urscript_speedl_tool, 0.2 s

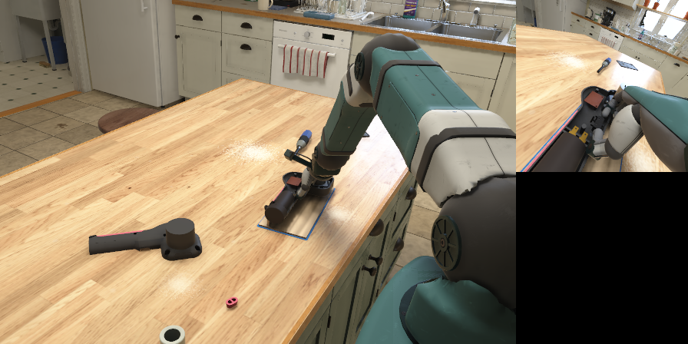R 142 614 1035, -33 93 14, 35 -1 94, 18, tips 17 24 105, 17 68 109, 6 45 63. Base. Camera 653, 2 47 88, 100 -4 0

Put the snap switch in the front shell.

speedl(in_tool([0.003, 0.000, -0.005, 0.00, 0.00, 0.00]), a=5)
rq_move(205)
set_thumb([0.000, 0.000, 0.000])
set_index([0.000, 0.000, 0.000])
set_middle([0.000, 0.000, 0.000])
set_base([0.000, 0.000, 0.00])
